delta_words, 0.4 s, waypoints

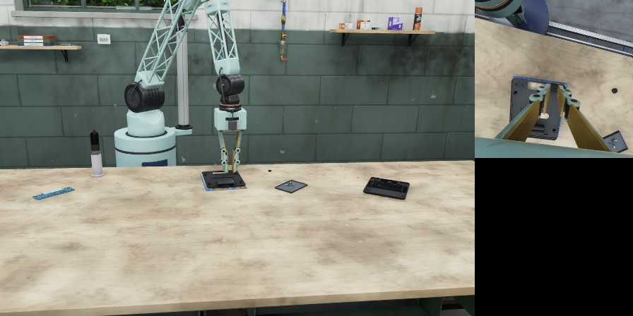R -22 542 1652, 1 100 0, 98 -1 20, 20. Base. Camera 580, 0 29 96, 100 -2 0

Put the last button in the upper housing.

R right 2 up 36 away 1 cw 1 B500500500
